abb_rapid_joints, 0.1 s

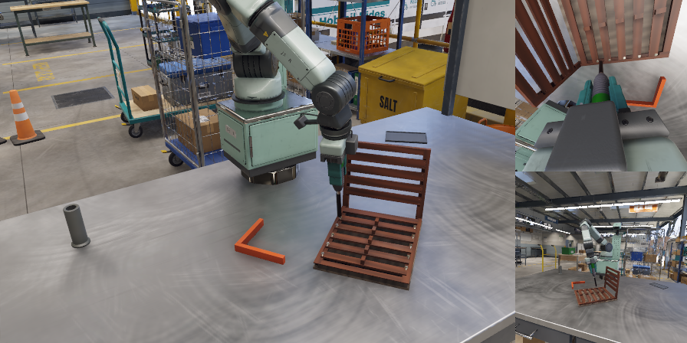R joints 43 49 49 112 -35 47 -13, 412 -40 172, -14 18 -97, 60 -77 -23, 30. Camera 1164 -625 656, -80 40 -44, 47 88 -6
MoveAbsJ [43.0,48.9,49.0,112.4,-34.7,46.5,-13.1], vmax, fine, tool0;
g_MoveTo 29.8;

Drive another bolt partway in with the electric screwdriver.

MoveAbsJ [39.0,43.5,46.6,118.0,-40.6,40.7,-4.2], vmax, fine, tool0;
g_MoveTo 0.0;
